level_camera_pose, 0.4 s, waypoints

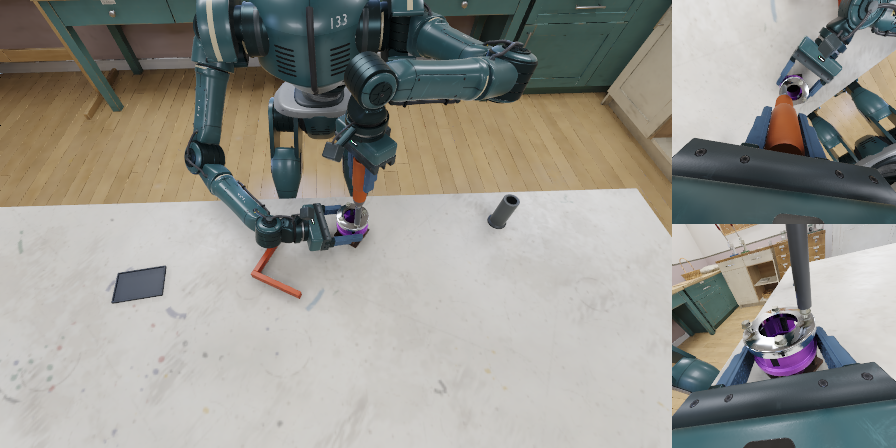R 33 677 459, 94 22 26, 26 0 -96, 80. L 45 479 429, -1 100 0, -59 -1 81, 34. Base. Camera 724, -1 83 56, 100 1 0
R508669365594522526526500404080 L511620357499600500441499581034 B500500500

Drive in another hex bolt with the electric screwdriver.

R508669365594522526527500404070 L511622357500600500441500580001
